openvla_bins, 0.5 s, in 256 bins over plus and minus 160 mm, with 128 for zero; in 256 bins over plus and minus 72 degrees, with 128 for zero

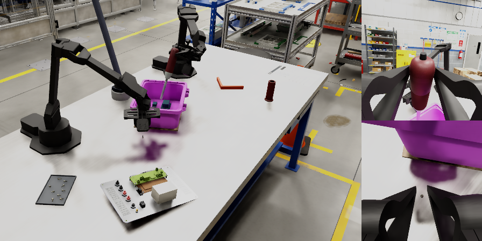R -167 31 1499, -6 65 75, 99 -5 12, 18. L -30 -286 1480, -62 24 -75, -77 -35 53, 35. Camera 852, 3 -86 -52

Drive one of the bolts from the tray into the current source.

127 133 131 127 127 128 67 128 128 128 128 128 128 96
